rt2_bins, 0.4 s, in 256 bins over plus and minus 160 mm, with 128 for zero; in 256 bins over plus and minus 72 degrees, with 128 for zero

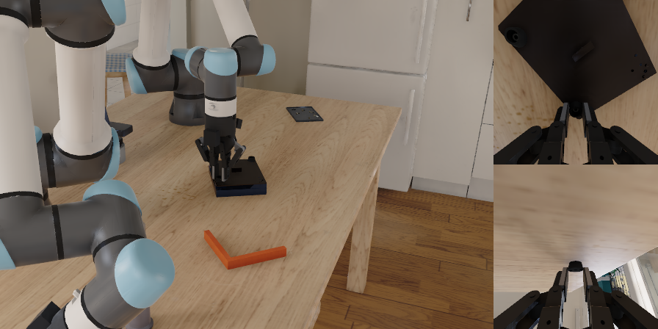R 374 -786 30, -66 -12 -74, 17 -99 0, 20. L 371 -69 64, 0 0 -100, 100 -10 0, 18. Camera 890 -1311 658, -31 86 -39, 94 35 2

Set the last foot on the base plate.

0 128 128 128 128 128 128 255 128 128 126 128 128 128 255
